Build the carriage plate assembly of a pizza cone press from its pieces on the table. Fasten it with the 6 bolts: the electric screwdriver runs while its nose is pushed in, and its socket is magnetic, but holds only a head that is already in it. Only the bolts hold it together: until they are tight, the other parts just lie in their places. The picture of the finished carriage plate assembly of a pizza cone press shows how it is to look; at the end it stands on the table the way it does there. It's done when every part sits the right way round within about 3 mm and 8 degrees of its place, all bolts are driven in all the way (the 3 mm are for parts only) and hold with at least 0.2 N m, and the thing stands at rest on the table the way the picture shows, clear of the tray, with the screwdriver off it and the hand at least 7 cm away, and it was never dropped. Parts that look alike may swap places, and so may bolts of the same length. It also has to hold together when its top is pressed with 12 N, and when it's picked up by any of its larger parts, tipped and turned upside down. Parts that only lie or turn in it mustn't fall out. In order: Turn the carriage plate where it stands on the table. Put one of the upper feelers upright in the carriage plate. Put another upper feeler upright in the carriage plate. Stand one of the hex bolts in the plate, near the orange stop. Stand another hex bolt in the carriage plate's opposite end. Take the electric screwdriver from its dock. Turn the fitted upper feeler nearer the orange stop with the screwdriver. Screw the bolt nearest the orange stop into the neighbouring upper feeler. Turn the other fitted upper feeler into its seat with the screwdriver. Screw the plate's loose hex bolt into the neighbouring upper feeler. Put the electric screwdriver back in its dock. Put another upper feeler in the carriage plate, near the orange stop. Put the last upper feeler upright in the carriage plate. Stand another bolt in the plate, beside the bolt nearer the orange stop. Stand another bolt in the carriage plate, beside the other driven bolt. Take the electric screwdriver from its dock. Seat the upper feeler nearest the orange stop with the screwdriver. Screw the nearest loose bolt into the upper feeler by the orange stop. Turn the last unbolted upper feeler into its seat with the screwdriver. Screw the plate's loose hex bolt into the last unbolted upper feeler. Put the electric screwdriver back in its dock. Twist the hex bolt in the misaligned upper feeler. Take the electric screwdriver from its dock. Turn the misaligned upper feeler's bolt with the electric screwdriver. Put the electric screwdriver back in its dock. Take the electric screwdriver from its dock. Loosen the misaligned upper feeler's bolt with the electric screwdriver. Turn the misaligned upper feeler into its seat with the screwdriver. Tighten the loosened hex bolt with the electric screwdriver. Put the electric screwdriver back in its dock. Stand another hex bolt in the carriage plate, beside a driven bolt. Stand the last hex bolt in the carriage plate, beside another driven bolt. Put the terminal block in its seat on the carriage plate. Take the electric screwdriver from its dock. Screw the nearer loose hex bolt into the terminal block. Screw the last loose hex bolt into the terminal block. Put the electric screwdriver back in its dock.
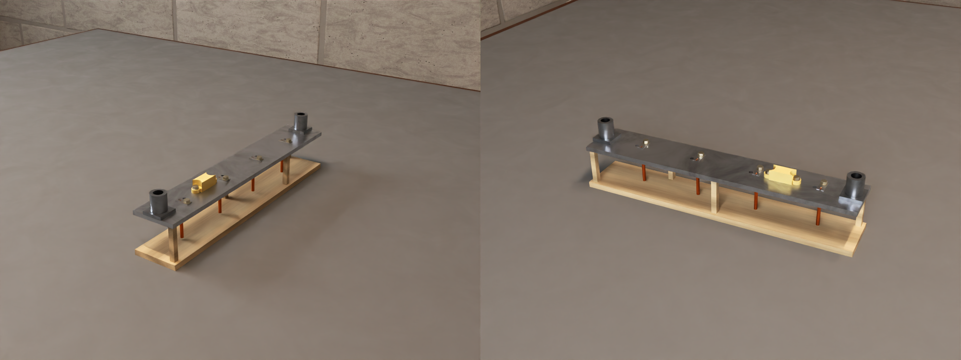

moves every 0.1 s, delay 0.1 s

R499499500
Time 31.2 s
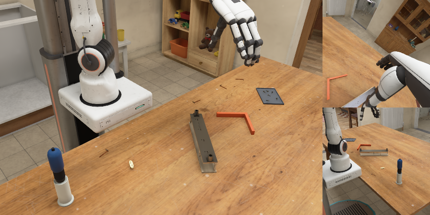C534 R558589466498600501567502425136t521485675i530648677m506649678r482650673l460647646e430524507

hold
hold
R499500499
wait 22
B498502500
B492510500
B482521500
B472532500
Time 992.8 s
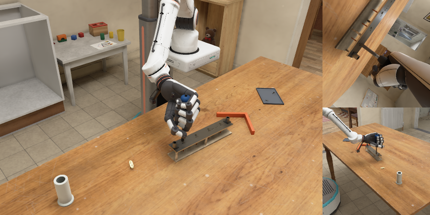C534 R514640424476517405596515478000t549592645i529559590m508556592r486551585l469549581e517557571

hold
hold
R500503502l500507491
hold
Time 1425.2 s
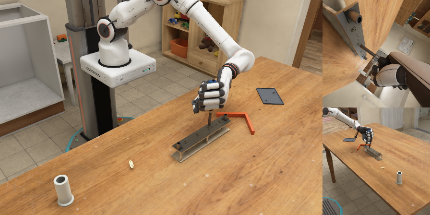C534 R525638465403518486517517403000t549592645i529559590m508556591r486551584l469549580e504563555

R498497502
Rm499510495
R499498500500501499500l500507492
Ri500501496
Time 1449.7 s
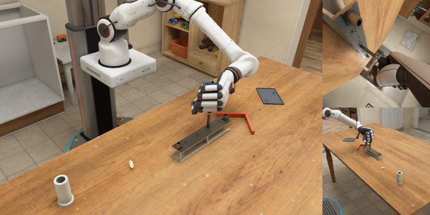C534 R524640467402516494509515402000t549592645i529559590m508556591r486551584l468549580e506568553

hold
hold
hold
hold
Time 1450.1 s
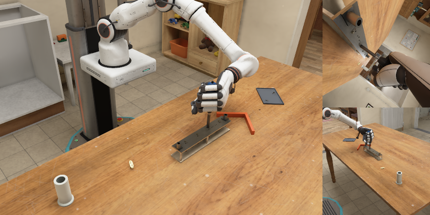C534 R524640467402516494509515402000t549592645i529559590m508556591r486551584l468549580e506568553

hold
Rr499511498
hold
hold
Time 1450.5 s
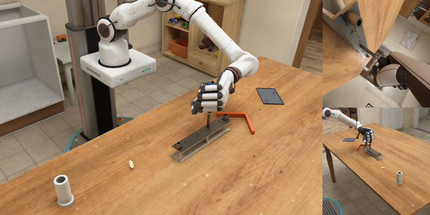C534 R524640467402516494509515402000t549592645i529559590m508556591r486551584l468549580e506568553

hold
Ri500500496
Rr498511497
hold
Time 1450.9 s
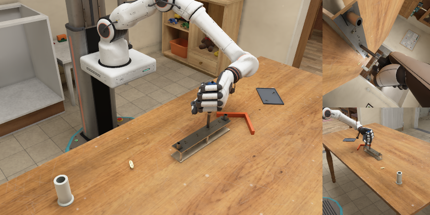C534 R524640467402516494509515402000t549592645i529559590m508556591r487551584l468549580e506568553

hold
hold
hold
hold
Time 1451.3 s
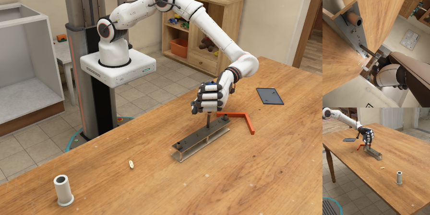C534 R524640467402516494509515402000t549592645i529559590m508556591r486551584l468549580e506568553

hold
hold
hold
hold
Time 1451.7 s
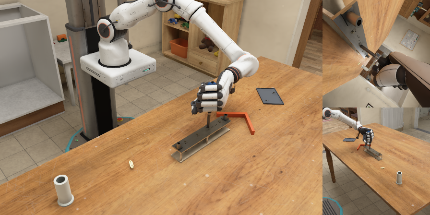C534 R524640467402516494509515402000t549592645i529559590m508556591r486551584l468549580e506568553

hold
hold
hold
hold
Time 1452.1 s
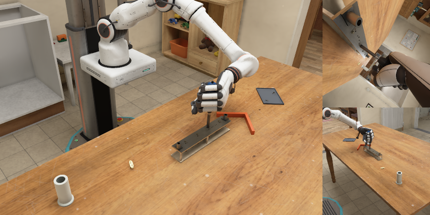C534 R524640467402516494509515402000t549592645i529559590m508556591r486551584l468549580e506568553

hold
Rm499511496
hold
hold
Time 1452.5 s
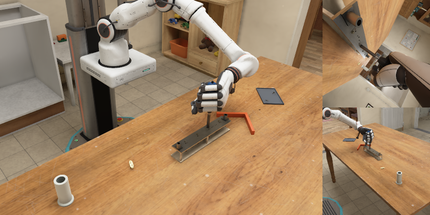C534 R524640467402516494509515402000t549592645i529559590m508556591r486551584l468549580e506568553

Rr499511496
hold
Ri499501496
hold
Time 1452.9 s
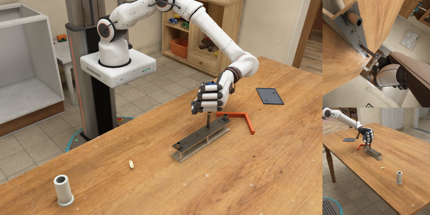C534 R524640467402516494509515402000t549592645i529559590m507556592r486551584l468549580e506568553

Rm500510495
hold
Rr498511497
hold
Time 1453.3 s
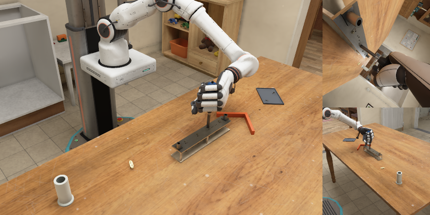C534 R524640467402516494509515402000t549592645i529559590m508556591r487551584l468549580e506568553

hold
Rl500506491
hold
hold
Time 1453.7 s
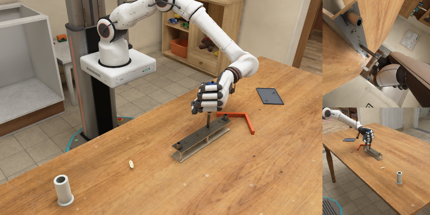C534 R524640467402516494509515402000t549592645i529559590m508556591r486551584l468549580e506568553

hold
Ri500501496
hold
hold
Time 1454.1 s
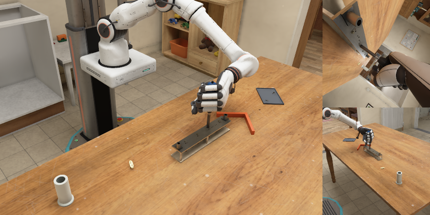C534 R524640467402516494509515402000t549592645i529559590m508556591r486551584l468549580e506568553

hold
hold
Rl500507491
hold
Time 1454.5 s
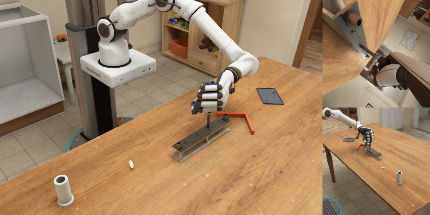C534 R524640467402516494509515402000t549592645i529559590m508556591r486551584l468549580e506568553

hold
hold
hold
hold
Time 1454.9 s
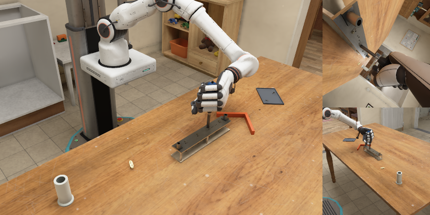C534 R524640467402516494509515402000t549592645i529559590m508556591r486551584l468549580e506568553

hold
hold
hold
hold
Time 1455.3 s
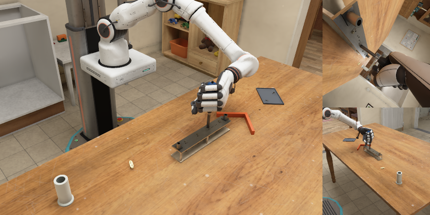C534 R524640467402516494509515402000t549592645i529559590m508556591r486551584l468549580e506568553

R500499501l501507491
R501499503499500500500
R501499504
R500499503499500500500
